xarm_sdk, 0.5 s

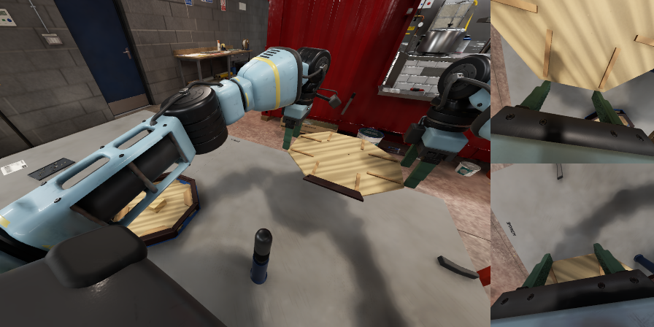R 666 -149 263, -1 -4 -100, -100 3 0, 79. L 675 151 262, 0 3 -100, -100 3 0, 79. Base. Head 31 38. Camera 200 44 529, 67 40 -62, 51 -86 0
right.set_servo_cartesian([665.5, -149.1, 263.3, 179.7, -2.1, -92.0])
right.set_gripper_position(613)
left.set_servo_cartesian([674.9, 150.8, 261.8, 179.7, 1.9, -91.9])
left.set_gripper_position(612)
base.move(0.0, 0.0, 0.0)
head.move(30.6, 38.4)

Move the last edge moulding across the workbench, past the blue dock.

right.set_servo_cartesian([663.8, -136.5, 271.2, 179.7, -0.1, -91.9])
right.set_gripper_position(611)
left.set_servo_cartesian([673.4, 136.4, 268.6, 179.9, -0.1, -91.7])
base.move(-0.1, 0.1, 0.0)
